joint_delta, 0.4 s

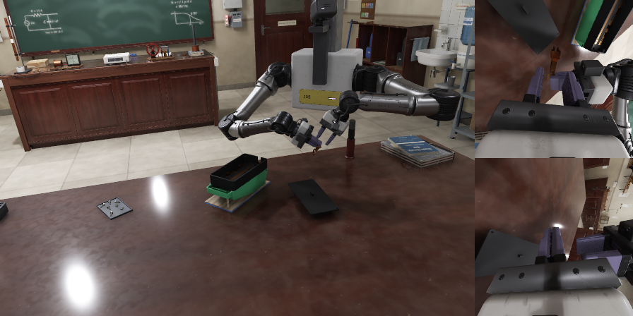R joints 53 24 -67 114 86 -52 -118, 390 88 203, -17 85 -50, -9 49 87, 1. L joints 84 52 -84 127 90 -64 74, 428 122 247, 11 -48 -87, -4 -88 48, 35. Torso joints 308. Base. Camera 1750 494 779, -79 -46 -41, -48 87 -6

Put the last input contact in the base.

R500500500500500500500499 L482477486491469505515486 B500500500
